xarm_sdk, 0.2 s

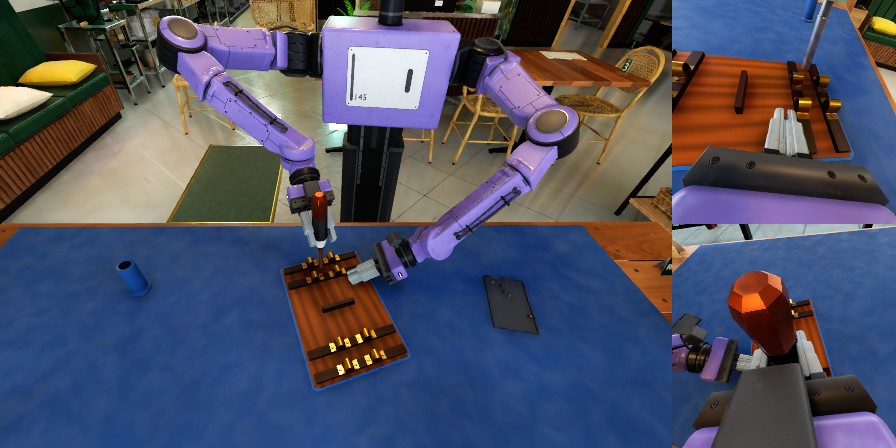R 522 -119 163, 77 36 -52, 42 -91 -1, 35. L 508 -43 21, 23 -86 -45, -97 -25 0, 4. Base. Camera 989 -58 634, -74 -5 -68, -9 100 2
right.set_servo_cartesian([522.5, -119.1, 163.3, -179.3, -58.8, 24.5])
right.set_gripper_position(317)
left.set_servo_cartesian([507.5, -43.2, 21.2, -179.9, -63.0, -75.3])
left.set_gripper_position(38)
base.move(0.0, 0.0, 0.0)

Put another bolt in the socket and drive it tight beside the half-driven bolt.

right.set_servo_cartesian([521.4, -110.3, 201.5, -179.4, -58.8, 23.7])
right.set_gripper_position(236)
left.set_servo_cartesian([506.5, -39.1, 22.2, -180.2, -62.2, -74.9])
left.set_gripper_position(129)
